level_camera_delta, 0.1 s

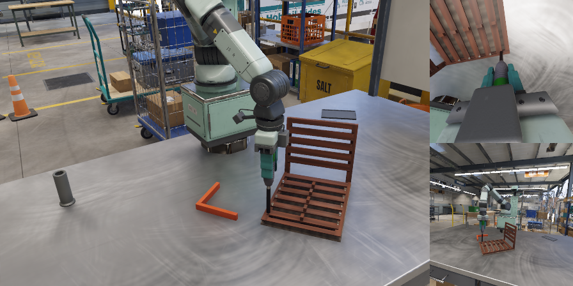R 114 495 827, 0 100 0, -40 0 -91, 30. Camera 656, -3 44 90, 100 6 0

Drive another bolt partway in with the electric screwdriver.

R499499500500500500470
